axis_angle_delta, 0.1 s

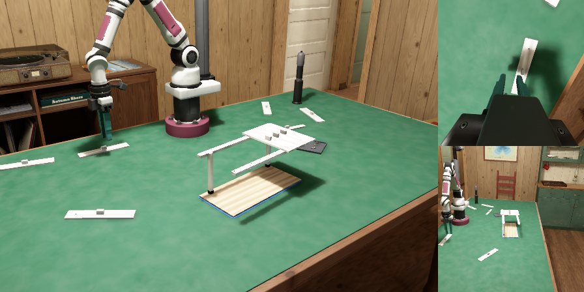R 36 -331 68, 2 1 -100, -100 -9 -2, 24. Camera 1231 -710 570, -75 52 -41, 57 82 0

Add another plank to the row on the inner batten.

position: -3.0 -0.5 -1.7; rotation: -0.07 0.19 -0.98 6.0
